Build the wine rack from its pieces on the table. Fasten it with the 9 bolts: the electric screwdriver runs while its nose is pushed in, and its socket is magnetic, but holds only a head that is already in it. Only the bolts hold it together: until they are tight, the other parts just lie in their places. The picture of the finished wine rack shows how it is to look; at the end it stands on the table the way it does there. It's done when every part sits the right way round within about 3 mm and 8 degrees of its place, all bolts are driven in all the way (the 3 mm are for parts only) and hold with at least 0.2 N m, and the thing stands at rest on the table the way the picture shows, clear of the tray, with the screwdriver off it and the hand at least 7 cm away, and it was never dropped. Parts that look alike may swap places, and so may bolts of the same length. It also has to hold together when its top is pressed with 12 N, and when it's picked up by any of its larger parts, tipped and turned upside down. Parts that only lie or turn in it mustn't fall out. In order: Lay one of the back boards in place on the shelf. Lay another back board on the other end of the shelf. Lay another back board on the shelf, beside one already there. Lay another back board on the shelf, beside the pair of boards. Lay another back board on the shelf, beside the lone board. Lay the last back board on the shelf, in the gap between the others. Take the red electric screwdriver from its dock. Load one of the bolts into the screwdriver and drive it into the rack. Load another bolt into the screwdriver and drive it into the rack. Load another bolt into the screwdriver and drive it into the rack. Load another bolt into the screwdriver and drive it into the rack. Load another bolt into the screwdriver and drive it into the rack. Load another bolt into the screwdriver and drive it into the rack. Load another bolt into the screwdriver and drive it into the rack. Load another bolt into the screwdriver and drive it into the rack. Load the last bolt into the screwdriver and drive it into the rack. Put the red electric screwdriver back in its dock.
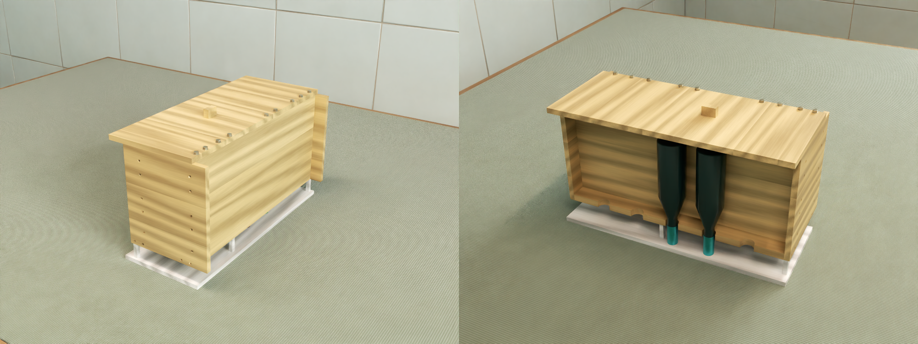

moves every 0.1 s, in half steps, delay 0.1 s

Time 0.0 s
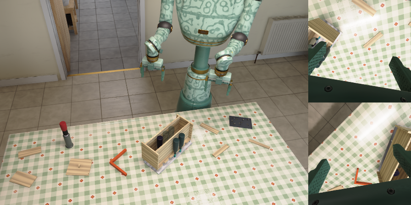C542 R498735563500600500596500470110e519689632 L590736533501600499596499470110e625688593

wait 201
R498498494499498501500
R494496487495494507500
R491494478494490511500
R489490472492486515500
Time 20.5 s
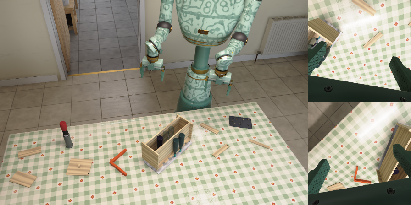C542 R496735560495600498597504474110e517689631 L590736533501600499596499470110e625688593

R487488464489480518500e481496493
R483486456486476523500
R481482448484470527500
R480478441482464532500e465492491
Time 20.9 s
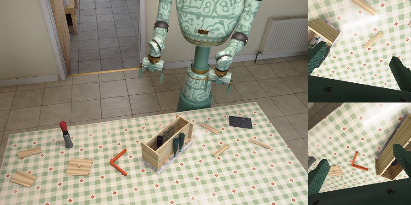C542 R493731551480597487598519491110e511688630 L590736533501600499596499470110e625688593

R480476435481460536500
R482472431480454541500
R485468428480446547500e451486493
R492464427478438551500
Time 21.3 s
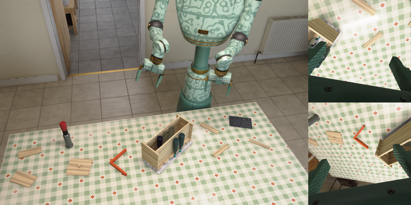C542 R489725535460585464586548519110e502685627 L590736533501600499596499470110e625688593

R499460426478432557500e444480496
R506458428478428560500
R515452433477428558500
R522444438475428554500e436464497
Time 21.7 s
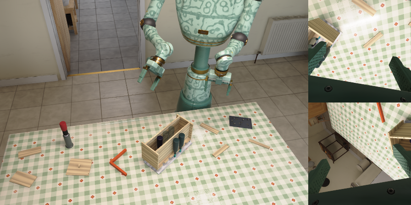C542 R491715519456558431540581542110e489680625 L590736533501600499596499470110e624688593

R529434442473428548500
R533422450469428541500
R537408460468430533500
R541398471469432525500
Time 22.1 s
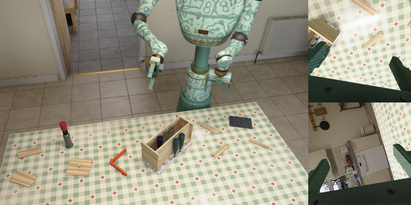C542 R498699508485530406491594532110e475670625 L590736533501600499596499470110e625688593

R545392484470434521500
R548390503473432518500
R550394523479432519500 L501498501
R547406544484432522500
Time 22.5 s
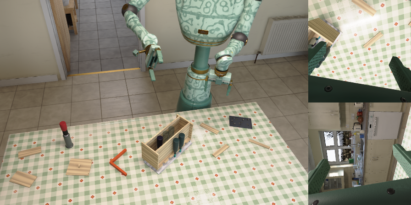C542 R509677509528513405467594504110e463657626 L590736533501600499596499470110e625688593

R541420562489432523500
R535438579496432525500e456434523
R525454592501436528500
R514470600508440530500e467436529
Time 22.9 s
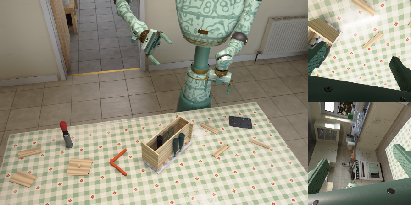C542 R516664525566520427453586481110e453642631 L590736533501600499596499470110e624688593

R502480605514442531500
R489490608519446534500
R477498603526454536500
R466502591532462539500
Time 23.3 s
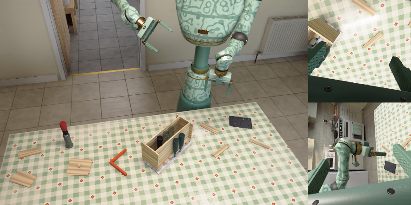C542 R515662547579546460442577473110e448629637 L590736533501600499596499470110e625687593

R456504571534472542500
R450504547534482542500
R447500525531492542500e499458474
R446494508529502541500
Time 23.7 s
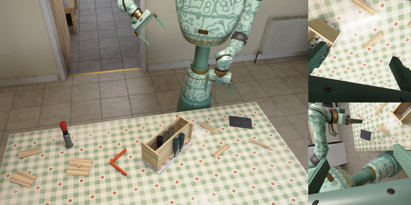C542 R503663559562577486422560483110e447620636 L590736533501600499596499470110e625687593

R442486501524508543500e503456470
R442482501522512540500 Le500502500
R441478499519516539500e504454478
R441474499516518536500 Le496508501
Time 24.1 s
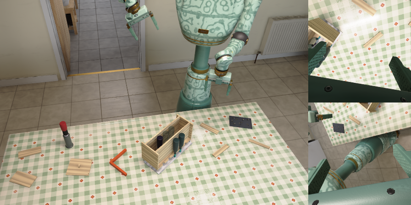C542 R491659558537593494407537499110e447612631 L590735533501600499596499470110e625687593

R444466496512520535500e505452485
R448470501512522532500 Le496512504
R452462500508520530500e506456492
R457470503507520526500
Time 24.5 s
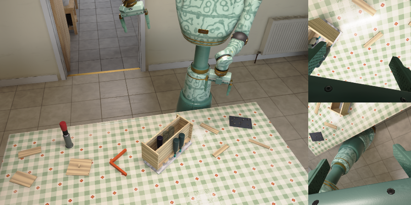C542 R481655558518598498403518514110e448604629 L590736533501600499596499470110e625688593

R463468501504518523500
R469474501503516519500
R474476501502514514500e504476499
R480482502502510511500
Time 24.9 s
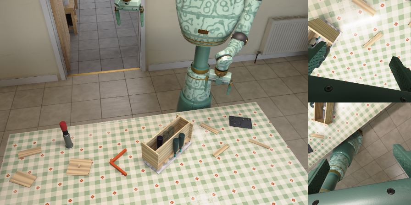C542 R473649558504600499404504527110e449599629 L590736533501600499596499470110e625687593

R489488502501506507500
R496492501501502504500
R499496501
hold
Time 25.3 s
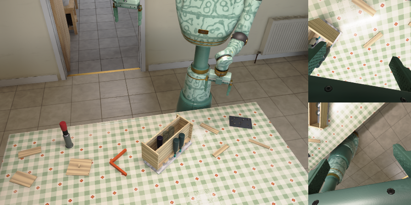C542 R472648558500600500404500529110e449597628 L590736533501600499596499470110e625687593

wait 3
L501500499
L503500495497498500500
L507500486493496498500
L510498478489494499500
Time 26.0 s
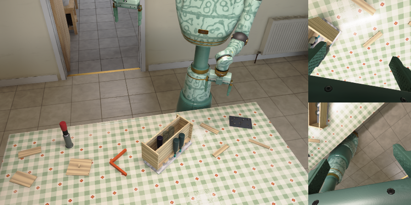C542 R472648558500600500404500529110e449597628 L590736531501600495596497472110e625687593

L513498467483490499500
L518496457477488499500
L523494448473488497500
L525490438469488498500
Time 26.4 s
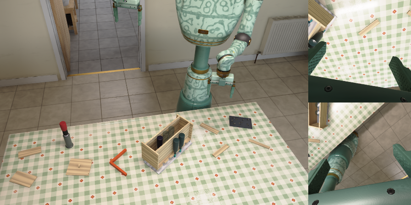C542 R472648558500600500404500529110e449597628 L594735522503598481598493480110e630687590

L526484429463490501500
L529476421457492500500e539502490
L531466414450494501500
L527454410446498502500
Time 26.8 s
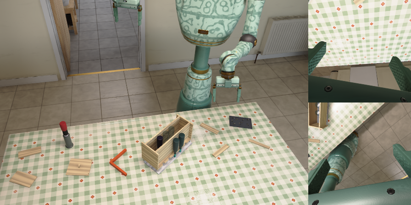C542 R472648558500600500404500529110e449597628 L599731505505588453599489490110e638687587

L523442408443504502500
L517432413440510502500
L508422421437518505500
L496412432437528505500
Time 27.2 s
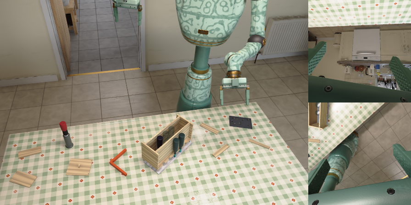C542 R472648558500600500404500529110e449597628 L602716484497556417598487487110e650685583

L483408448440536502500
L471412467443544499500e566474481
L460420490446554497500
L451434517454562493500e569466484
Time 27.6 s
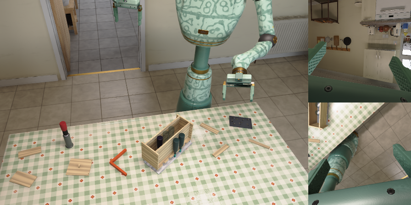C542 R472648558500600500404500529110e449597628 L597700477471524408591478465110e663680579

L446454542462568491500
L451476565471572485500e566460487
L459498584479576479500
L474516595486576472500
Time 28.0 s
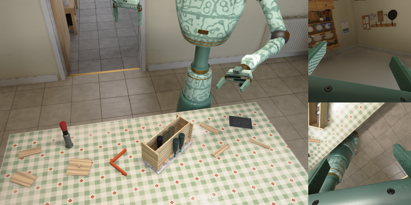C542 R472648558500600500404500529110e449597628 L586694488430511430561459432110e677672575

L495530597491574465500e558446484
L523542592495570459500e553444485
L552548580500566452500e549440483
L581546562502558445500e545434482
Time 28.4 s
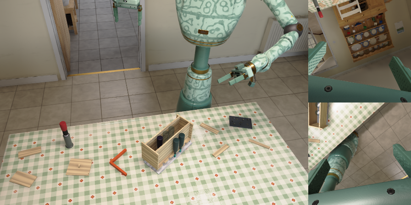C542 R472648558500600500404500529110e449597628 L592703508411538476499445416110e689660572

L606540542504548441500e544430483
L628530521504538438500
L644518506504528435500e536430489
L655504494504518435500
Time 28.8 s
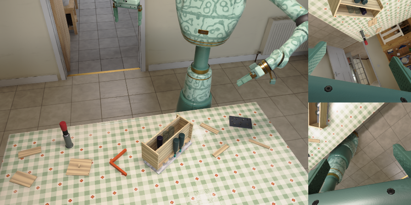C542 R472648558500600500404500529110e449597628 L616708512429571496460455421110e697644569

L657492487504510438500
L657480484505502442500
L648472487505496448500
L635466490504490454500
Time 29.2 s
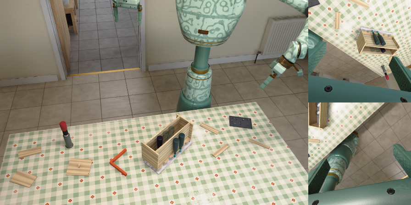C542 R472648558500600500404500529110e449597628 L649705508464593499443477421110e703631570

L621462495503488458500
L605462498504488462500
L585466500503488470500
L568472501501490477500
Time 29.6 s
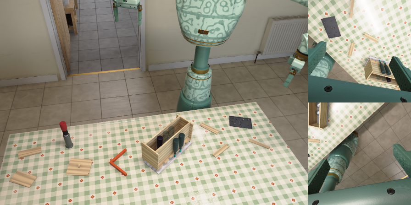C542 R472648558500600500404500529110e449597628 L672697507490599499447494415110e707624573

L548478503501492483500
L528486502502496490500
L511494501502498496500
L503498500
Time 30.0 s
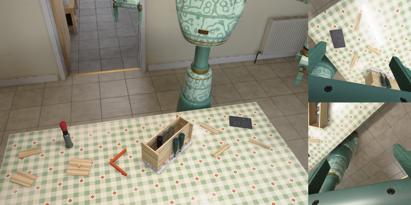C542 R472648558500600500404500529110e449597628 L679694508498600500450499413110e708622574

hold
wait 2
R500502500
R500508500 L500508500e501512501
R500518500 L500518500e501524501
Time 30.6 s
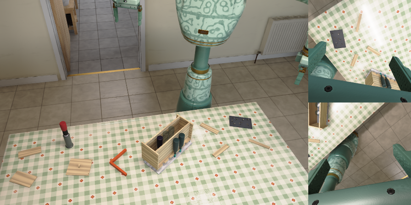C542 R472649558500600500404500529110e449598628 L679695508498600500450499413110e708623573

R501528501e499536501 L500528503e500534503
R500536500e497544500 L501536501e500540503
R499546501e497554500 L500546500e500548500
R500554503e499562501 L497554500e500556500
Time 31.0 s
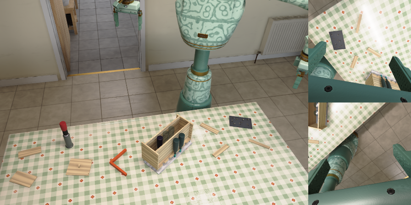C542 R472657558500600500404500529110e449608628 L680702508498600500450499413110e707632574

R500558500e500568500 L499560501e501564501
R500564500e500574500 L501564501e501568501
R500570500e500578500 L503568500e503572500
R501574501e501580501 L500572500e504576499
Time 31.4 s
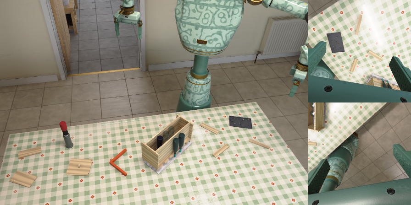C542 R472671558500600500404500529110e448623628 L680716508498600500450499413110e707646574

R500574500e501582501 L499576501e506576498
R500574500e503582500 L500576500e507576496
R500572500e503580500 L500572500e512576495
R500570500e501576501 L500568500e514574495
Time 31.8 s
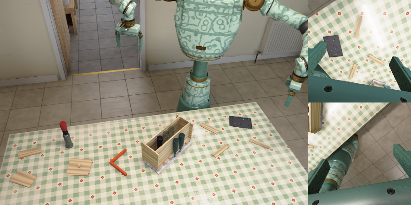C542 R472689558500600500404500529110e448641627 L679735508498600500450499413110e706662575

R500566503e501572501 L501564501e517568493
R500560503e500568500 L500560503e520564493
R500552500e499560499 L500552500e522558491
R500546500e499552499 L500546500e523552490
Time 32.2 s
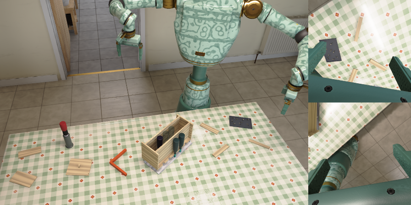C542 R472700558500600500404500529110e448655627 L679746508498600500450499413110e705674575

R500536500e497542500 L500536500e523542490
R501526501e497532500 L500526500e523532490
R501516501 L500516500e522524491
L500506500e519514494
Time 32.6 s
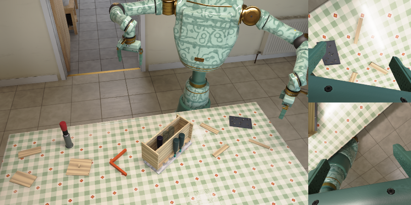C542 R472706558500600500404500529110e447663627 L679752508498600500450499413110e706681574

Re499500501 Le516506494
hold
R499498501500502500500 L501500501
hold
